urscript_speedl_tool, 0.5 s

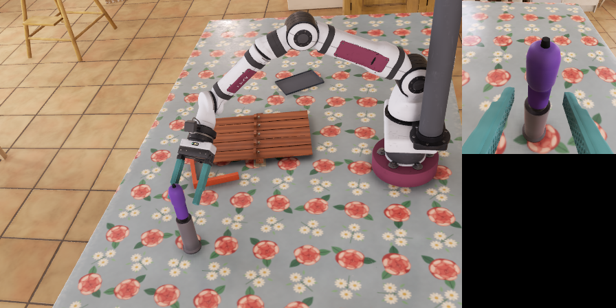R -227 804 827, -33 53 -78, -92 0 39, 56. Camera 959, -9 64 77, 99 14 0

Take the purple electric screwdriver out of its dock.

speedl(in_tool([-0.002, -0.001, 0.064, 0.00, 0.00, 0.00]), a=5)
rq_move(121)
